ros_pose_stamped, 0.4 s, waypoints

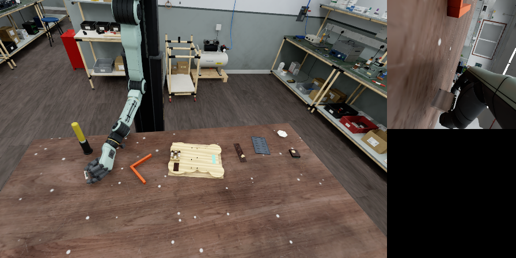R 626 -119 808, 48 -78 -40, 85 53 0, 40, tips 20 15 149, 19 94 150, 8 52 86, -14 49 76. Base. Camera 1088 327 1592, -73 5 -68, -2 100 9
pose: {position: {x: 0.6256, y: -0.1192, z: 0.8076}, orientation: {x: 0.409, y: 0.731, z: -0.265, w: 0.477}}
gripper: {position: 0.0397}
thumb: {thumb_x: 0.0202, thumb_y: 0.0145, thumb_z: 0.1491}
index: {index_x: 0.0193, index_y: 0.0943, index_z: 0.1498}
middle: {middle_x: 0.0084, middle_y: 0.0523, middle_z: 0.0860}
ring: {ring_x: -0.0136, ring_y: 0.0486, ring_z: 0.0765}
base: {forward: 0.0000, left: 0.0000, turn_left: 0.000}

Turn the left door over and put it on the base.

pose: {position: {x: 0.6302, y: -0.1286, z: 0.8102}, orientation: {x: 0.460, y: 0.817, z: -0.168, w: 0.304}}
gripper: {position: 0.0387}
thumb: {thumb_x: 0.0196, thumb_y: 0.0154, thumb_z: 0.1491}
index: {index_x: 0.0193, index_y: 0.0950, index_z: 0.1498}
middle: {middle_x: 0.0077, middle_y: 0.0525, middle_z: 0.0896}
ring: {ring_x: -0.0136, ring_y: 0.0485, ring_z: 0.0793}
